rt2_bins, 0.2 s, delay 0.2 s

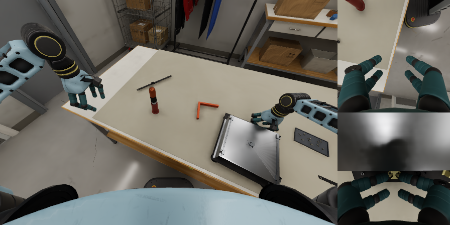R 429 -517 25, 0 0 -100, 48 87 0, 17, tips 19 -16 109, 19 16 109, -19 15 109, -19 -16 109. L 422 302 251, 0 1 -100, -98 18 0, 50, tips 19 33 131, 19 -33 131, -19 -33 131, -19 33 131. Base. Head 0 55. Camera 125 -1 599, 57 0 -82, 0 -100 0

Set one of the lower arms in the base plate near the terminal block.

0 141 120 136 128 128 128 216 128 128 128 128 128 128 128 128 128 128 128 128 128 128 128 128 128 128 140 128 128 128 128 128 128 128 128 128 128 128 128 128 128 128 128 128
